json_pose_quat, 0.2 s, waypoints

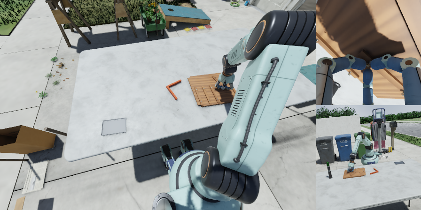R 392 -394 29, -7 -35 -94, 94 30 -18, 10, tips 0 -13 132, 11 7 133, -12 6 132. Base. Head -14 62. Camera 41 194 650, 46 -11 -88, -24 -97 0
{"arm": {"position": [0.392, -0.394, 0.029], "rotation": [0.074, 0.570, 0.802, -0.164], "gripper": 0.010, "thumb": [0.000, -0.013, 0.132], "index": [0.011, 0.007, 0.133], "middle": [-0.012, 0.006, 0.132]}, "base": [0.000, 0.000, 0.000], "head": [-0.245, 1.081]}

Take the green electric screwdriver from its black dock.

{"arm": {"position": [0.393, -0.394, 0.047], "gripper": 0.012, "index": [0.012, 0.007, 0.133], "middle": [-0.012, 0.007, 0.132]}, "head": [-0.247, 1.079]}
